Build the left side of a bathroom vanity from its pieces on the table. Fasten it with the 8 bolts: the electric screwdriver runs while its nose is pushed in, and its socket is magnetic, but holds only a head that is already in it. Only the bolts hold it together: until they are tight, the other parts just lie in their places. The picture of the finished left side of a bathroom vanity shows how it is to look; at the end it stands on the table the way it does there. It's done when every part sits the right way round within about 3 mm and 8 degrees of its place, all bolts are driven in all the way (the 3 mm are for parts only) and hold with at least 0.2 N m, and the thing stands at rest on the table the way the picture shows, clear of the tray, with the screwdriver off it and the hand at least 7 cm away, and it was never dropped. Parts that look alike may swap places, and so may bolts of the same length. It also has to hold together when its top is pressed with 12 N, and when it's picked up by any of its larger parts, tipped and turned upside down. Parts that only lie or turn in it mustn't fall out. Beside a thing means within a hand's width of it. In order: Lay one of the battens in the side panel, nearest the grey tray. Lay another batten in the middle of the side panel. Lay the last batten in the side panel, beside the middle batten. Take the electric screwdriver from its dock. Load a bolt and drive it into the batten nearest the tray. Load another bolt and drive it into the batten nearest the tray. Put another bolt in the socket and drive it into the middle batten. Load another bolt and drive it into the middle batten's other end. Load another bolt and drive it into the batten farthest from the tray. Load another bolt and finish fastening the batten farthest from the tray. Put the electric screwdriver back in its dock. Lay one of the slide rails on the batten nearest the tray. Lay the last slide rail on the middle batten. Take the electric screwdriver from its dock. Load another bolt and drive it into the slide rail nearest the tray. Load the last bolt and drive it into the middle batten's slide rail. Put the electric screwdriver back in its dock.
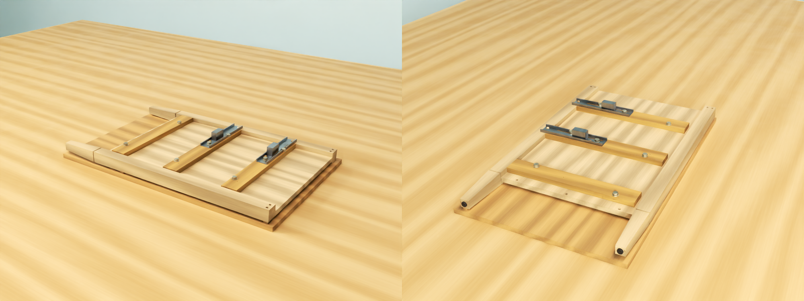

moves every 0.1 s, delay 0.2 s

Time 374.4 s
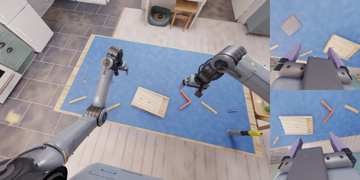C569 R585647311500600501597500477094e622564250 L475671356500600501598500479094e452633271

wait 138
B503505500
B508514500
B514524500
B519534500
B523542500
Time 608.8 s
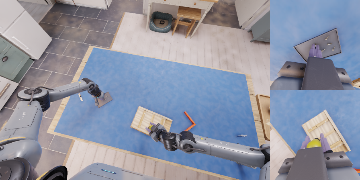C568 R525687254463586534570502571036e625599223 L422727316500600498600500496002e391603278

R501503500
hold
hold
R500504500
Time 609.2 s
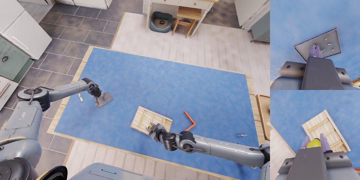C568 R525687254463586534570502571036e625599223 L422727316500600498600500496002e391603278

hold
hold
hold
R501503500
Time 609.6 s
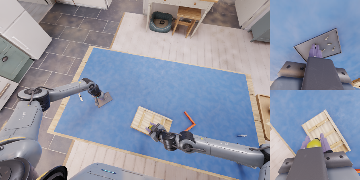C568 R525687254463586534570502572036e625599223 L422727316500600498600500496002e391603278

hold
hold
R500504500
hold
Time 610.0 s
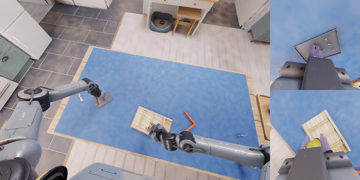C568 R525688254463586534570502571036e625599222 L422727316500600498600500496002e391603278

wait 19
L500497499
L500491499
L502483498500501500500
L506477495500503499500
L516480489501506497500
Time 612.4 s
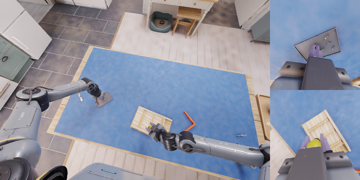C568 R525688254463586534570502571036e625599223 L422726315500600497600500496002e390602278

L526487481502510495500
L534493474502513493500e493496496
L539496471503514493500
L540497471504515493500
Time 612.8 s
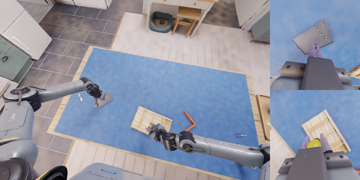C568 R525688254463586534570502571036e625599223 L429717311504600499599496486002e384598276

L541498470504515493500
L541497471505515492500
L541496472505515492500e504505500
L539496472505514493500
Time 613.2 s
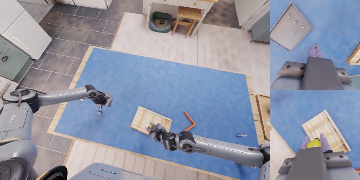C568 R525688254463586534570502571036e625599223 L447716298515599503592487464002e383600274

L540496473506514494500
L540498470506514494500
L541498470507514493500e512513501
L541496471507514493500
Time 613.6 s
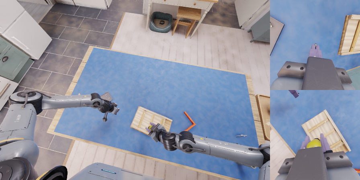C568 R525688254463586534570502571036e625599223 L466714286526596506580482443002e386603274

L541495471507514494500
L541496471508514494500
L542497472509514494500e522516501
L541497471509513494500
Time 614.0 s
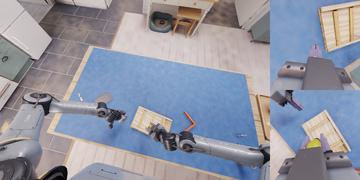C568 R525687254463586534570502571036e625599223 L484712273537593509564482425002e392609274

L540496470509513495500
L540497470509513495500e529516500
L540499472509513494500
L534503476509511495500
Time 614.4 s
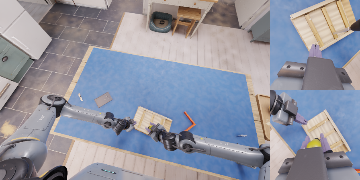C568 R525688254463586534570502571036e625599223 L503711260547587513546489412002e402617274

L527507480507508497500e528513496
L517514488504505498500
L507520495502503499500
L500519498
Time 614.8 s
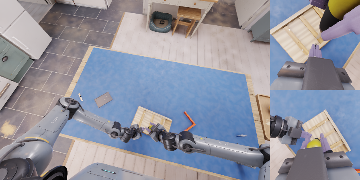C568 R525688254463586534570502571036e625599223 L518712249555582516530498405002e416624273

L499514499
L499510499
L500506500
L500502500
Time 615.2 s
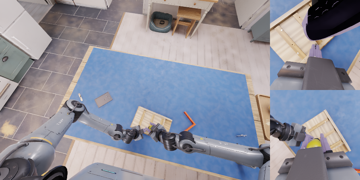C568 R525688254463586534570502571036e625599223 L520720248556581516527500404002e420627270

hold
hold
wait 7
R501499500
R501494500
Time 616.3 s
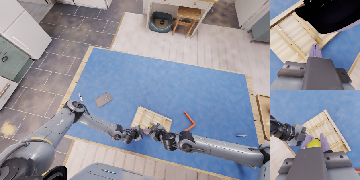C568 R525688254463586534570502571036e625599223 L520721247556581516528500404002e420627270

R501491500
R500487501
R498480504e501490509 L500499500
R496474508 L500495500
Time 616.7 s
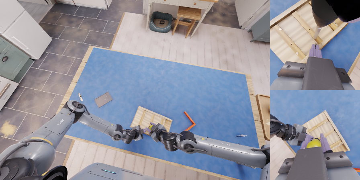C568 R525685254463586534570502571036e626598222 L520721247556581516528500404002e420627270

R492470517 L499487505502498498500e496495505
R487469526 L498481511504496495500
R482470532 L497480520507492490500
R480471535e477483544 L495482529510489485500e482505487
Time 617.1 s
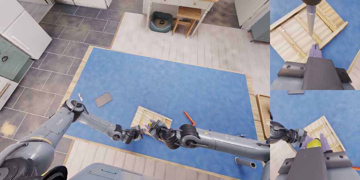C568 R522673260463586535570501571036e625593228 L520717249557580519529501404002e419626271

R480472535 L494484535512487482500
R480472535 L492486539513485480500
R481472535 L492485539514485478500
R482473534e479480527 L490484538514486478500
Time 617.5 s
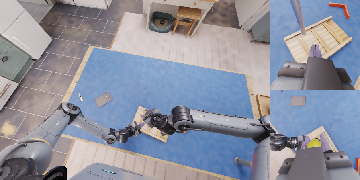C568 R514661275463586535570502571036e616587246 L517709262568561540546506412002e413627267

R486478528 L489484537514487478500
R491485519 L490484537513488478500
R496493509 L492483529511491481500e507514476
R499497504501500501500 L494482522508493486500e502511479
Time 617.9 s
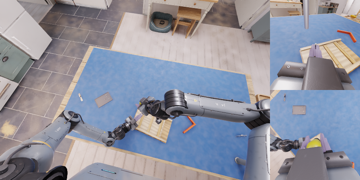C568 R507651288463586535570501571036e607579258 L512702279572527564565505424002e412633258

L496485513505496491500
L498489506e495502494
R500499500 L499493502501499499500
hold
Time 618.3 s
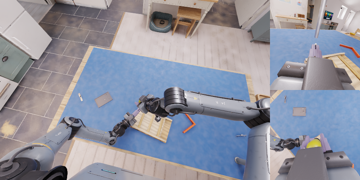C568 R506650290462586535570502571036e606578259 L510695287570506572572500430002e414637250

hold
hold
hold
hold
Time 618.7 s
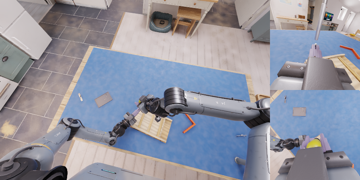C568 R506649290462586535570501571036e606578259 L510694287569506572572500431002e412638249

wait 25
L500498501
L500495502
L500493502
L500493501
L500493500
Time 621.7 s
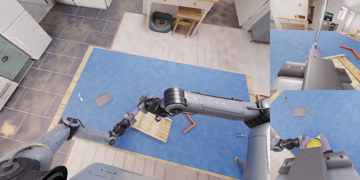C568 R506650290462586535570501571036e606578259 L510692288569506572572500431002e412637250

L501493500
L501494500
L501493500
L500493501
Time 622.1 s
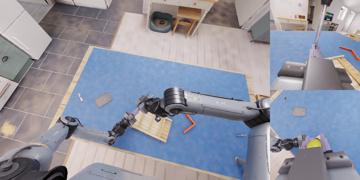C568 R506649290463586535570501571036e606578259 L510690288569506572572500431002e410636251

R499502500500500500500 L500493501
L500494501
L501496500
hold
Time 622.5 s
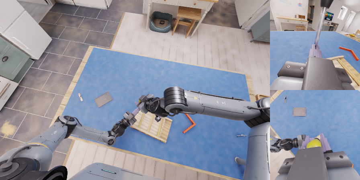C568 R506649290463586535570501572036e606577259 L510688288569507572572500431002e409635252

hold
L500499501
L500502501
L500503500
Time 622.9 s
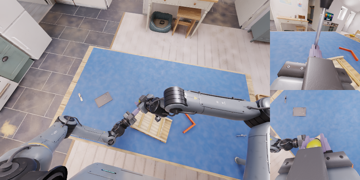C568 R506649290463586535570501571036e606577259 L510688288569507572572500431002e409635252

hold
hold
hold
hold
hold
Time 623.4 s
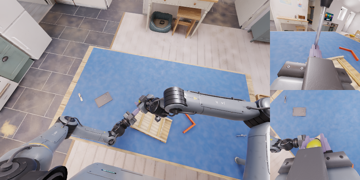C568 R506649290463586535570501571036e606578259 L510689288569506572572500431002e409636251

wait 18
L500500501500500500514
L500500500500500500513
hold
hold
hold
